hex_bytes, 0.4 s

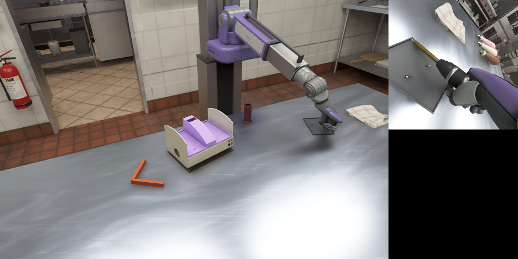R 546 692 999, -21 96 -19, 98 20 -8, 0, tips 36 65 103, 19 31 76, 5 29 74, -8 26 68, -19 29 65. Base. Camera 711, -3 53 84, 100 6 0

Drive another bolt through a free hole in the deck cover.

7DA8967F056875576CFFF800800800800800800800800800800800800800800800800800800
